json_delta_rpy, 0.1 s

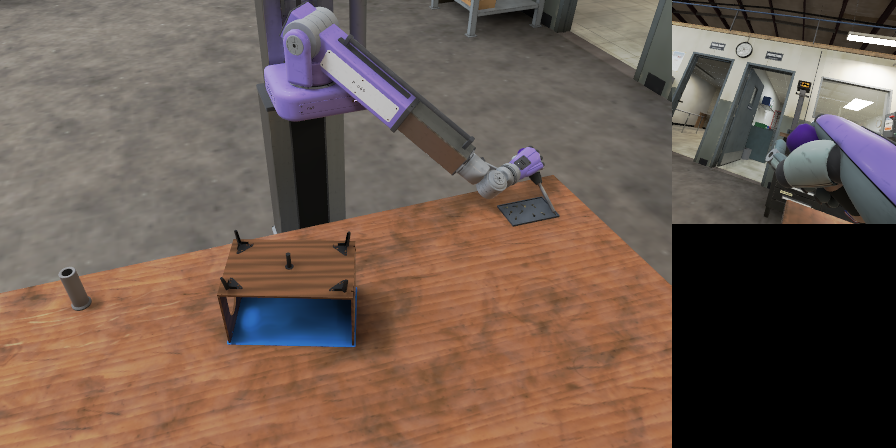R 344 602 63, -52 63 -58, 4 69 72, 0, tips 36 66 101, 19 31 74, 5 28 74, -8 26 70, -21 27 70. Base. Camera 1567 -364 1031, -74 20 -64, 29 96 -3

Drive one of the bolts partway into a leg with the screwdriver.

{}
